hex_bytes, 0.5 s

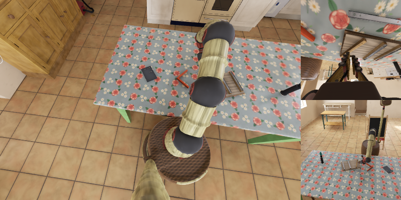R 454 761 560, 36 71 -61, 86 0 50, 5. Base. Camera 1623, 0 92 40, 100 0 0

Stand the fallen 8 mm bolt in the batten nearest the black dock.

6E2D749388F5C66977F5E800800800
